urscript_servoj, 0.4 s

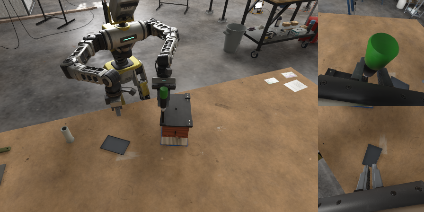R joints 95 42 -81 67 -91 102 -45, 548 -304 272, 0 0 -100, 94 -34 0, 8. L joints 102 -6 -101 43 -87 40 19, 678 -128 337, 64 -47 -61, -59 -81 0, 29. Torso joints 403. Base. Camera 1192 -506 960, -58 40 -71, 57 82 0
servoj([1.6549, 0.7289, -1.4210, 1.1619, -1.5908, 1.7851, -0.7828]) # right
rq_move(237) # right
servoj([1.7881, -0.1101, -1.7673, 0.7448, -1.5166, 0.6925, 0.3273]) # left
rq_move(188) # left
set_torso([0.403])
set_base([0.000, 0.000, 0.0000])

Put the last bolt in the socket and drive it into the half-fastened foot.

servoj([1.6545, 0.7266, -1.4215, 1.1571, -1.5912, 1.7847, -0.7855]) # right
rq_move(235) # right
servoj([1.7759, -0.1138, -1.7736, 0.7408, -1.5233, 0.6815, 0.3293]) # left
rq_move(255) # left
set_base([0.000, 0.000, -0.0004])
